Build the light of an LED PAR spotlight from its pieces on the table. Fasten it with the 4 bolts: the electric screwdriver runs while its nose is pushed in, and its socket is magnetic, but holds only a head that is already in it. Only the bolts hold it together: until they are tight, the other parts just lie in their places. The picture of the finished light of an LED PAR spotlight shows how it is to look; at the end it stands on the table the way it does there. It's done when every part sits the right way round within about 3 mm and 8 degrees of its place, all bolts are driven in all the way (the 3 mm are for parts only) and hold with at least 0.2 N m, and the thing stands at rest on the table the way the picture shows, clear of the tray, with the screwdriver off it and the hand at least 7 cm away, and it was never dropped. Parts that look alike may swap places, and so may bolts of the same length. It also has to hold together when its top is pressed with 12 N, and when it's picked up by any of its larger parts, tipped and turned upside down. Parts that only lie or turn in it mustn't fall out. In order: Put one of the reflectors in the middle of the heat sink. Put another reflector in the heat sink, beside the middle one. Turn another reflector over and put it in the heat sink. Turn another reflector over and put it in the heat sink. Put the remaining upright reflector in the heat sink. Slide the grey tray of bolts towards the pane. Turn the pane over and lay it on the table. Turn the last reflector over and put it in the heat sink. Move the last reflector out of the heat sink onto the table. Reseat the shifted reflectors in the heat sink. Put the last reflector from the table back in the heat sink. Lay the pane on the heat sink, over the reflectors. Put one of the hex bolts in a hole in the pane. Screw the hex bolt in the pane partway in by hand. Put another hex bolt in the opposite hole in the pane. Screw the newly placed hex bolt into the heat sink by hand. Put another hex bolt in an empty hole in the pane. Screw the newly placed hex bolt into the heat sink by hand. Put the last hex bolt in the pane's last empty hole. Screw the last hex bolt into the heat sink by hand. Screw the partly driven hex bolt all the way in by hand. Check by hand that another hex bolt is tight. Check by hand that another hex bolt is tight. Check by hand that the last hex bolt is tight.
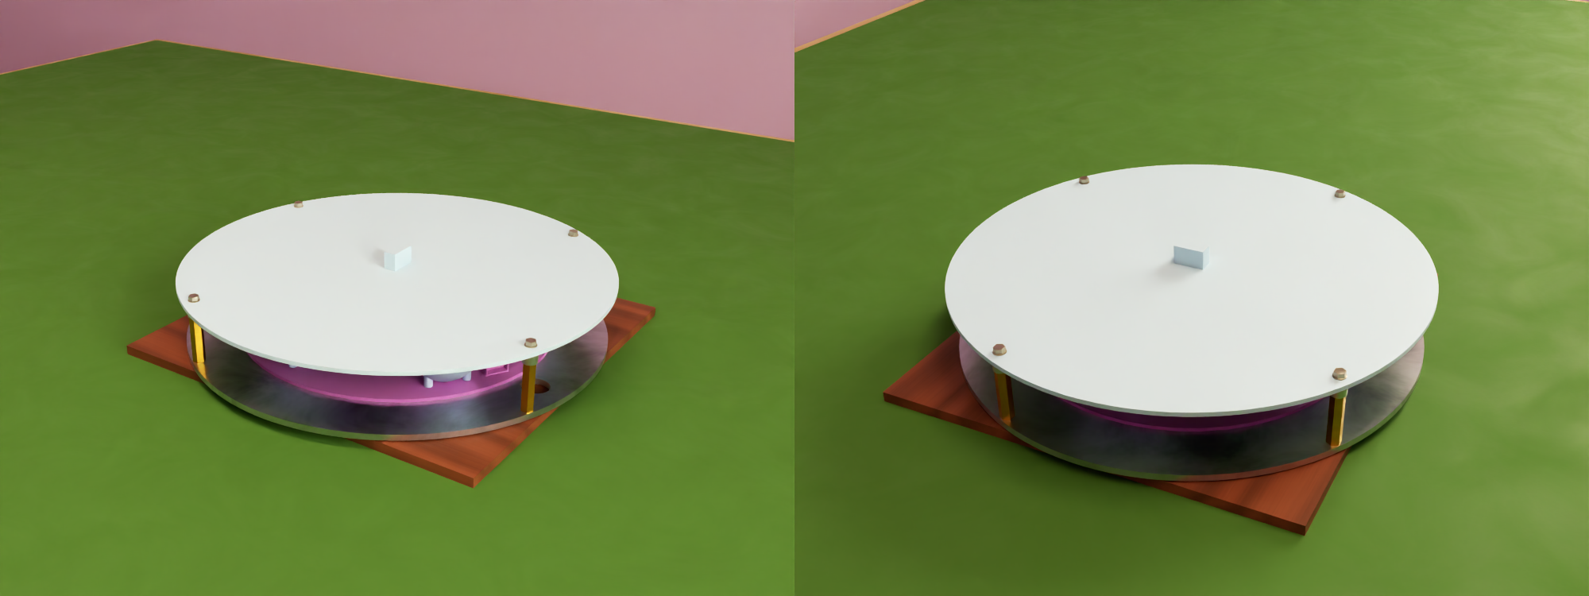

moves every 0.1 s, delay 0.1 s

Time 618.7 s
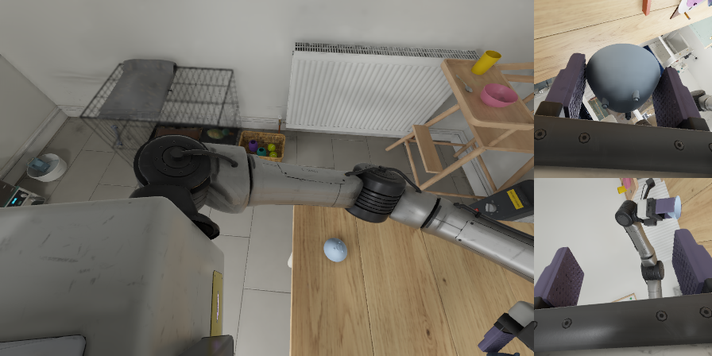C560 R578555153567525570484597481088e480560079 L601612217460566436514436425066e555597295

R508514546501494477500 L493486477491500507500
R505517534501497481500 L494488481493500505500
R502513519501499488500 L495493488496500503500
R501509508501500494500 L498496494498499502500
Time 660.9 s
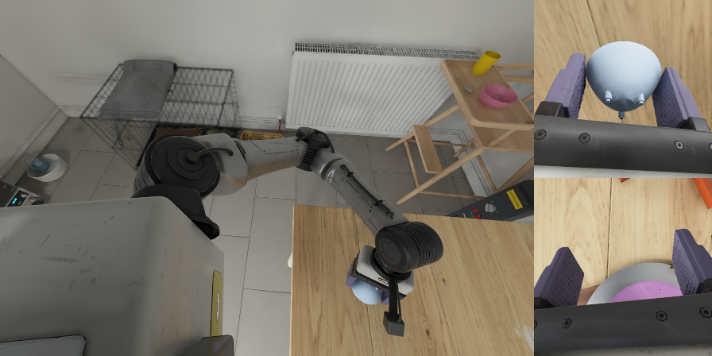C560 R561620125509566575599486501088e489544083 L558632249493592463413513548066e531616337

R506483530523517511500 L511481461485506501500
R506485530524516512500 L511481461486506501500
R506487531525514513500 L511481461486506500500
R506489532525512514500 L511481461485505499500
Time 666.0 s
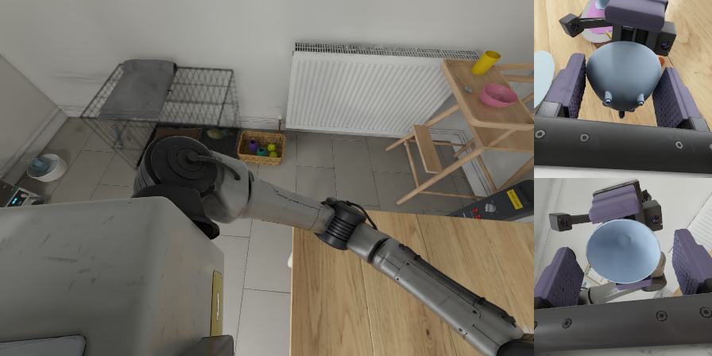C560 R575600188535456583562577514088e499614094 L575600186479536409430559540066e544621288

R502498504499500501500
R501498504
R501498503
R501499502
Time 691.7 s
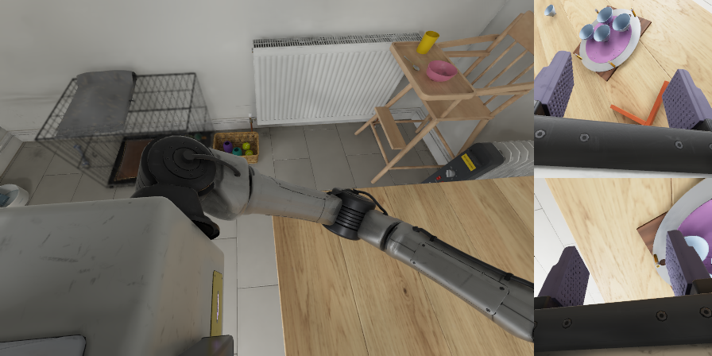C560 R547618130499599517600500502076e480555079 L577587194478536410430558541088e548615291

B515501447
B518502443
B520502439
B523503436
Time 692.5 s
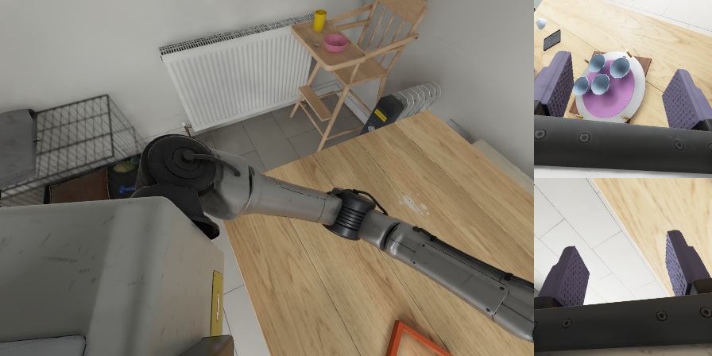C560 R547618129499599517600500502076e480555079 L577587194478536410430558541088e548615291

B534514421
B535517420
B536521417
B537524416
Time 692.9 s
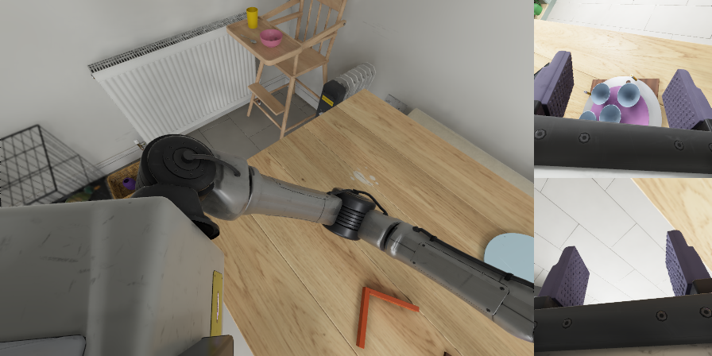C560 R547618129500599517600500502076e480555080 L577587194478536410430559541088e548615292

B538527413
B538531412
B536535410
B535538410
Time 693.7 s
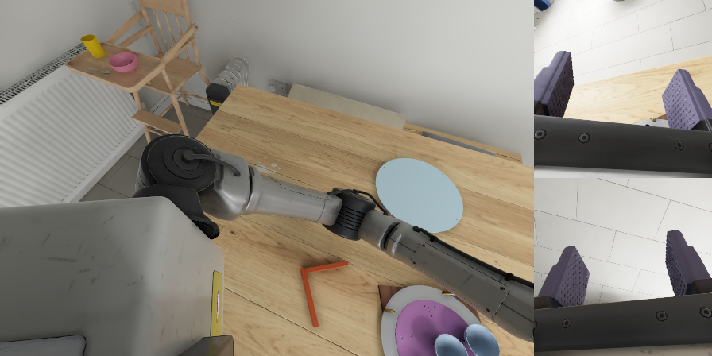C560 R547618129500599517600500502076e480555080 L577587194478536410430559541088e548615292

B522549409
B519550409
B515550410
B511549411
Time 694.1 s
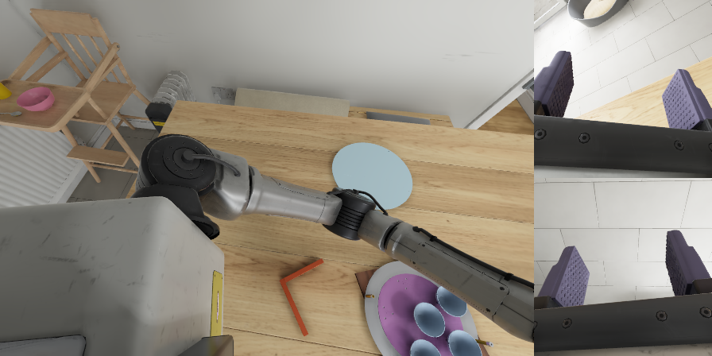C560 R547618129500599517600500502076e480555079 L577587194478536410430559541088e548615291

B507548412
B504547413
B501545415
B498543416
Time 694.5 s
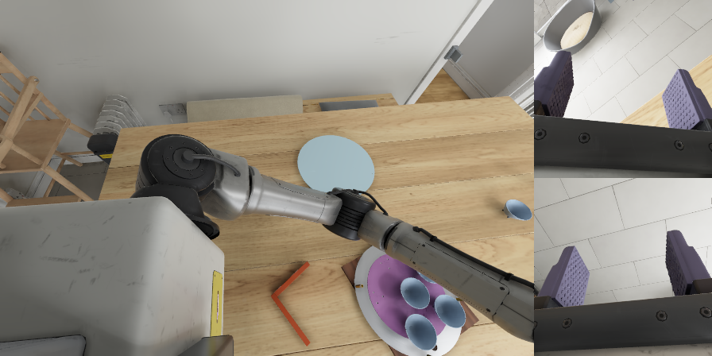C560 R547618129500599517600500502076e480555079 L577587194478536410430559541088e548615291

B496539418
B495536420
B493533423
B491531426
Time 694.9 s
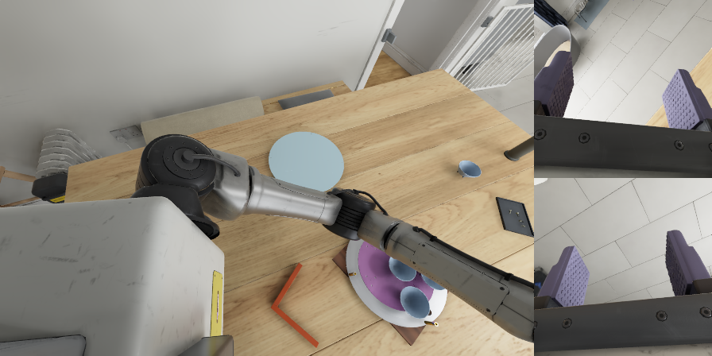C560 R547618129500599517600500502076e480555079 L577587194478536410430559541088e548615291

B490528428
B490524431
B491521435
B491518438
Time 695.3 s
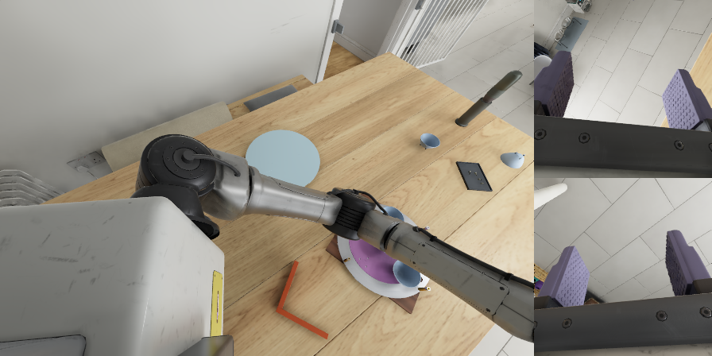C560 R547618129499599517600500502076e480555080 L577587194478536410430558541088e548615291

B490516442
B491513445
B492511449
B493509453
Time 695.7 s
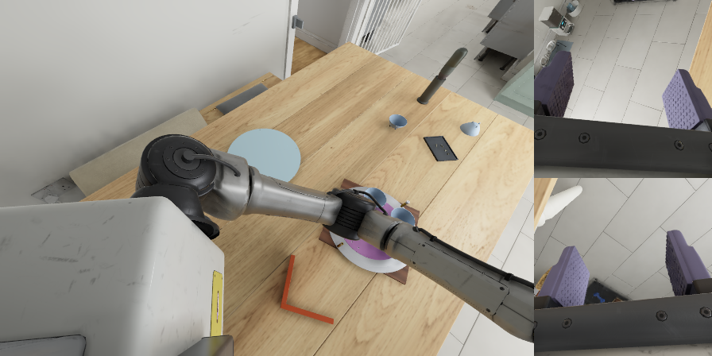C560 R547618130499599517600500502076e480555079 L577587194478536410430558541088e548615291

B494508458
B494507461
B495505465
B496504470
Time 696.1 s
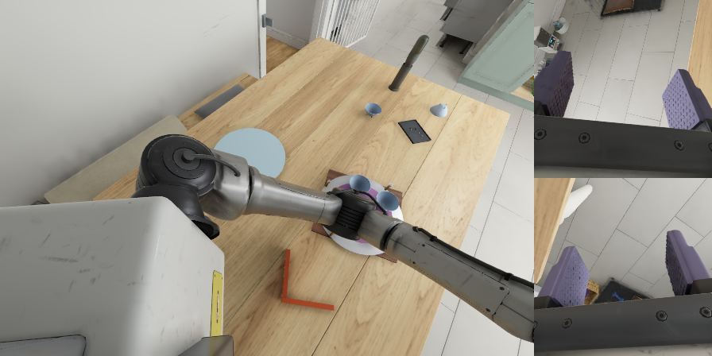C560 R547618130499599517600500502076e480555079 L577587194478536410430558541088e548615291

B497503475
B497503479
B498502483
B498501488
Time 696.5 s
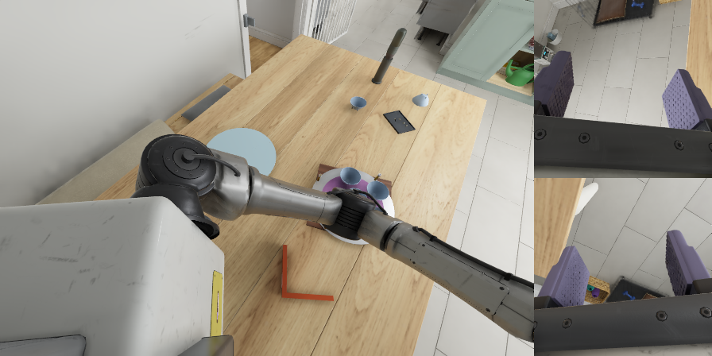C560 R547618129499599517600500502076e480555079 L577587194478536410430559541088e548615291

B499501493
hold
hold
hold
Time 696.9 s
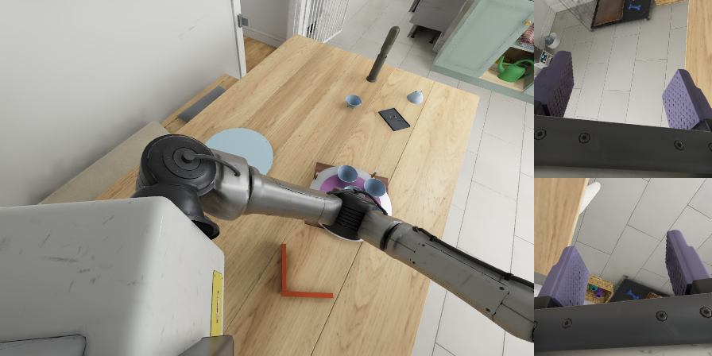C560 R547618130499599517600500502076e480555079 L577587194478536410430559541088e548615291

hold
hold
hold
hold
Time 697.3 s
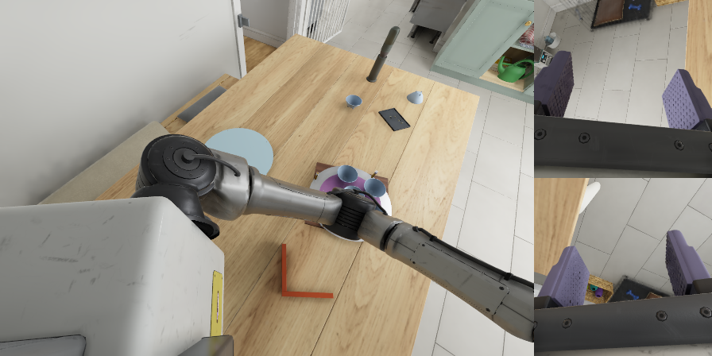C560 R547618129499599516600500502076e480555079 L577587194478536409430559541088e548615292

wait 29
L500501506501500500500
L500503516503499499500
L501506530506498498500
L503510540508498497500
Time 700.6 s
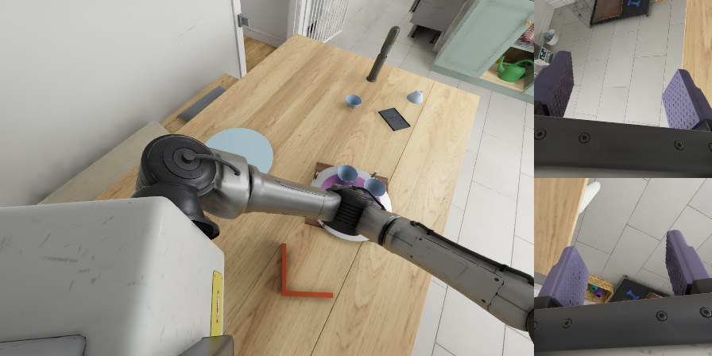C560 R547618129499599516600500502076e480555080 L577588200480540411430558542088e547615297

L504511548510498496500
L503512551510498496500
L502512553510498496500
L502512552511498496500
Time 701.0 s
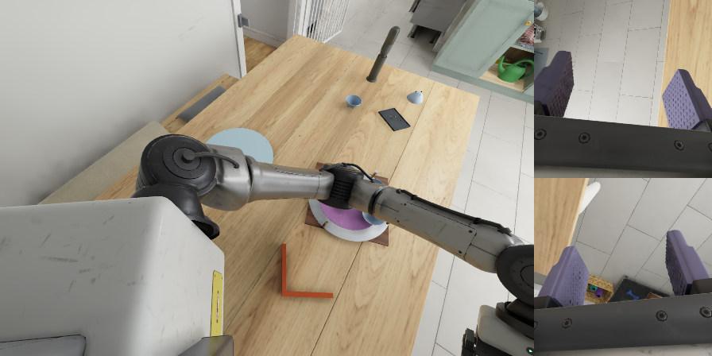C560 R547618129499599517600500502076e480555079 L578593221485553417432556548088e544614314

L502511551511498496500
L502511550511498496500
L502511552511497496500
L502510553510497496500
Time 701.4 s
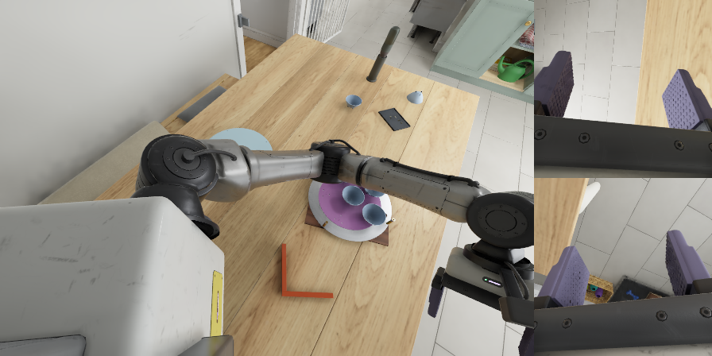C560 R547618129499599517600500502076e480555080 L579598242492566426433552553088e539611330

L504510554510498496500
L504511553511498496500
L504511554511497496500
L503511554511497496500
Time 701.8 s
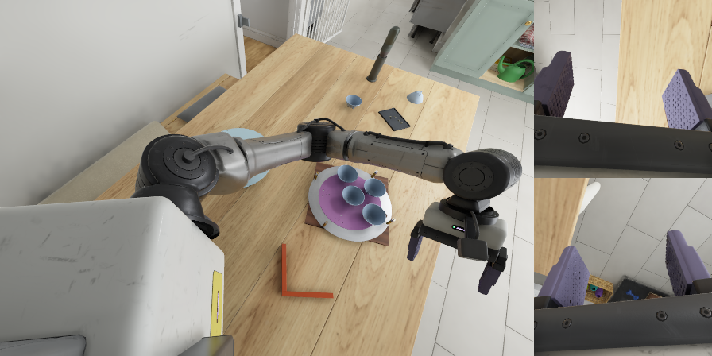C560 R547618129499599517600500502076e480555080 L581602264499577436434548558088e531607344

L503511553510498496500
L503510553511498497500
L502510552511497497500
L502510552511497496500
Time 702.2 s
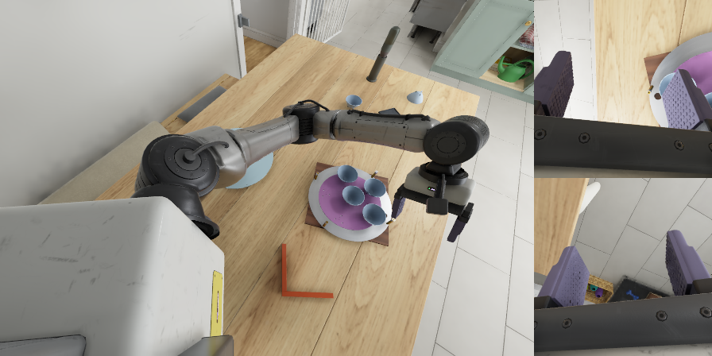C560 R547618129499599517600500502076e480555079 L582607286505585448434542563088e523603356

L502512553510498496500
L503511553510498496500
L503511553511497496500
L503510553511497496500
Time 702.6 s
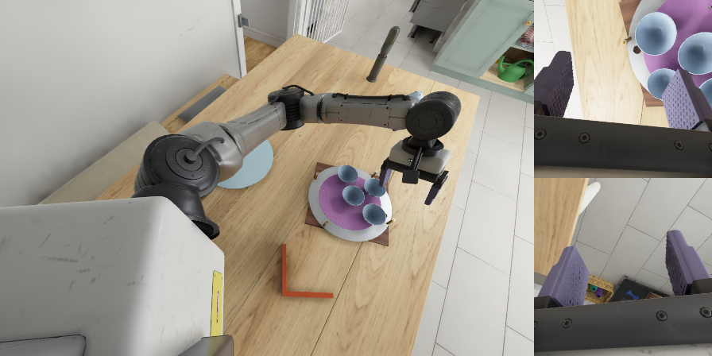C560 R547618129499599517600500502076e480555079 L583611308512592462434536566088e513599365

L503509553511497496500
L504509554511497496500
L504509554511498496500
L503510553511498497500
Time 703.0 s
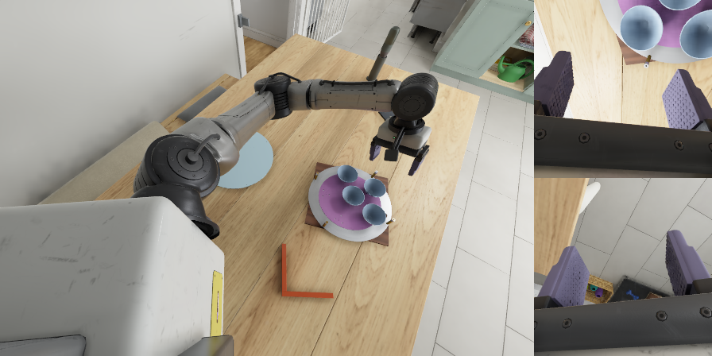C560 R547618129499599517600500502076e480555079 L585615331519595477434530569088e504595371

L502509552511497497500
L501509553511497496500
L501510554511497496500
L501510554511498496500
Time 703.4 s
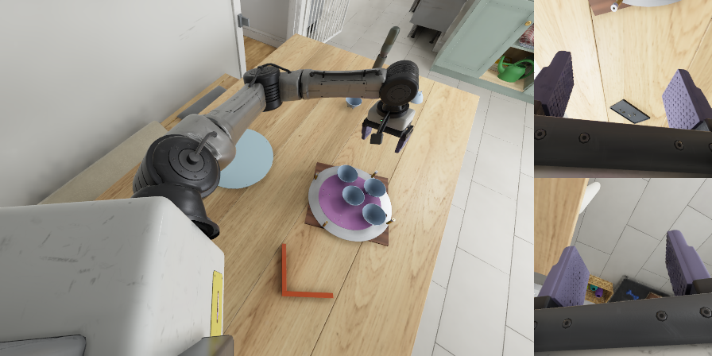C560 R547618129499599517600500502076e480555079 L586619353524597492433522570088e497592375

L502509553511498496500
L502510554511497496500
L501511553511497496500
L501510554511497496500
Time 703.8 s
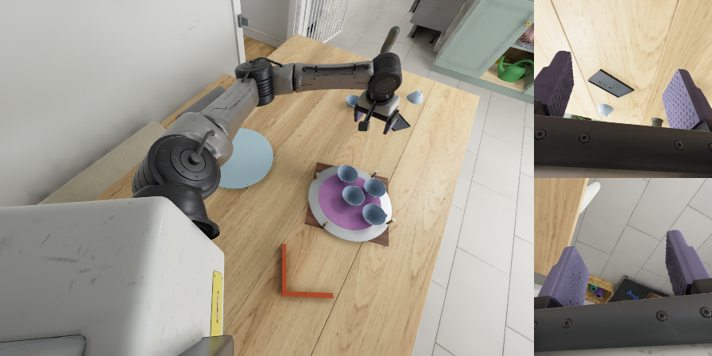C560 R547618129499599516600500502076e480555079 L587624375529595508431515571088e492590377

L502509553511497496500
L502509553511497496500
L502509552511498496500
L502508551510498496500
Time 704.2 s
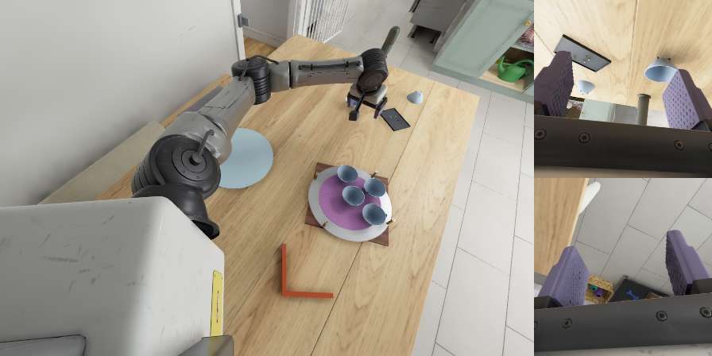C560 R547618129499599516600500502076e480555079 L587628397534591523429508570088e491589377

L503508550510497496500
L503507550511497496500
L502506545510498497500
L502505537508498497500
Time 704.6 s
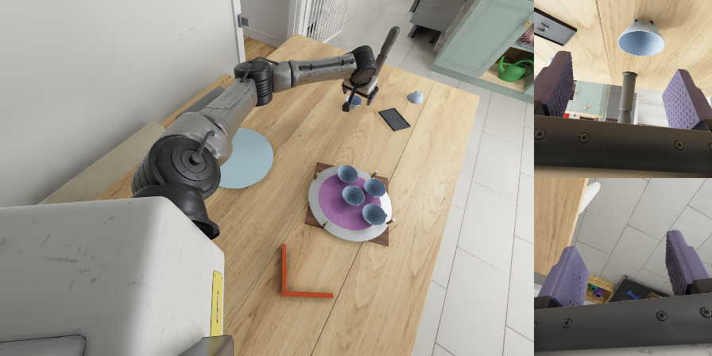C560 R547618129499599516600500502076e480555079 L588631418537585537427502569088e493591376

L503504523
L502502510
L502500501501500499500
L501500499
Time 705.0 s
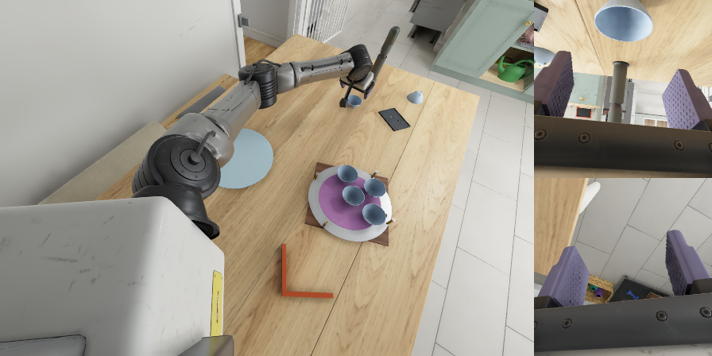C560 R547618129499599516600500502076e480555079 L589631425538583541427500568088e495591376

hold
hold
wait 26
L500502501
L503509503
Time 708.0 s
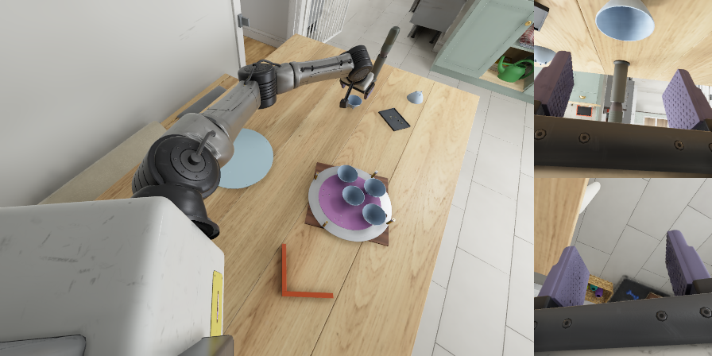C560 R547618129499599516600500502076e480555079 L589632424539582541427500568088e495592376

L506518505
L508526507
L509529509
L507525508
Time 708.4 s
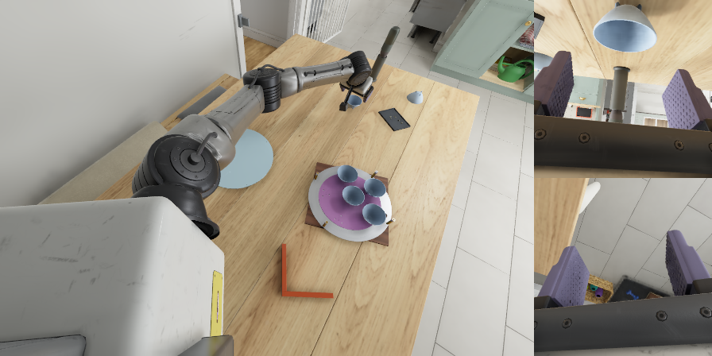C560 R547618129499599516600500502076e480555079 L591640427539582541427500568088e501596372

L505518506
L503512504
L503508503
L502506502
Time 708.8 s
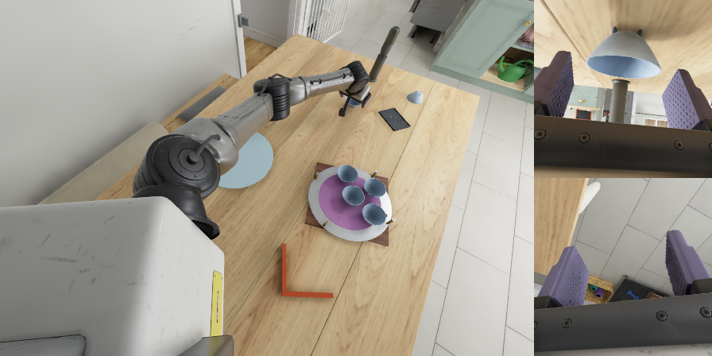C560 R547618129499599516600500502076e480555079 L594647429539582541427500568088e506598369

L502505502
L502503502
L501502502
L501501501
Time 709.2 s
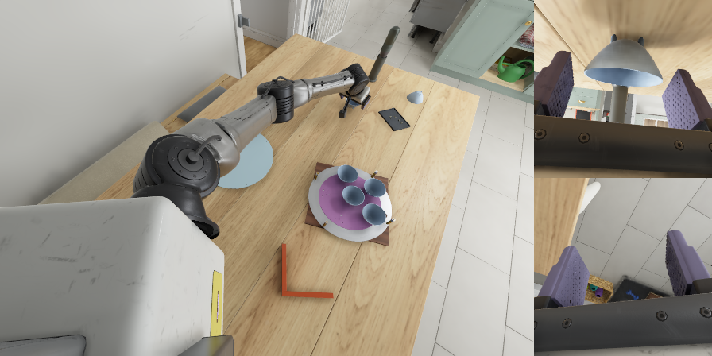C560 R547618129499599516600500502076e480555079 L594649430539582542427500568088e508598368

hold
hold
L500500500500500500475
hold
hold
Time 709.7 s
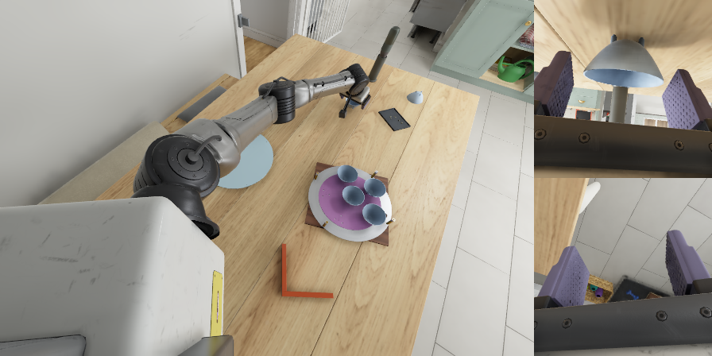C560 R547618129499599516600500502076e480555079 L595649430539582542427500568088e508598367

hold
hold
hold
hold
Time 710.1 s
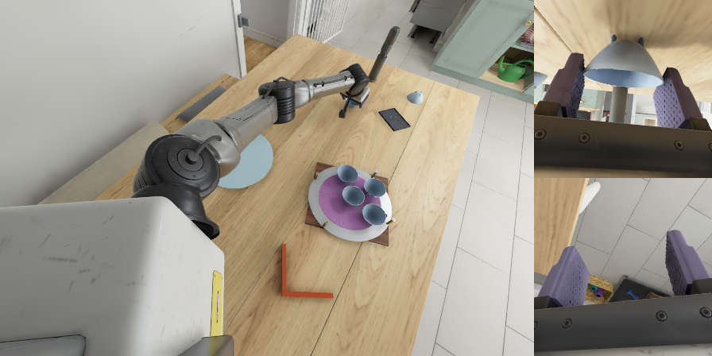C560 R547618129499599516600500502076e480555079 L595649430539582542427500568067e508598367

L500500500500500500495
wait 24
L498496497
L493490492
L484489484
